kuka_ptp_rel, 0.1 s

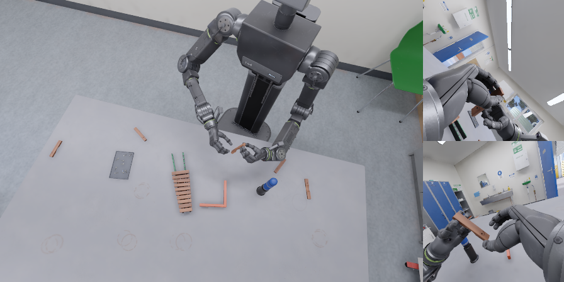R joints 21 32 -51 109 49 -15 53, 456 50 213, -4 93 -37, 96 14 24, 33, tips 13 16 105, 20 62 105, 5 63 105, -8 34 56, -18 33 50. L joints -10 8 1 102 132 -50 -19, 437 111 261, 5 -92 38, -96 -15 -23, 11, tips 12 -25 104, 19 -49 105, 5 -49 105, -9 -36 47, -18 -35 43. Torso joints 783. Base. Camera 837 147 1137, -36 -18 -92, -54 84 5

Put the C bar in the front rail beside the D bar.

R: PTP_REL {A1 -0.17, A2 -1.02, A3 -0.08, A4 -0.70, A5 -0.58, A6 -0.05, A7 -0.21}
R: GRIP(33.5)
L: GRIP(0.0)
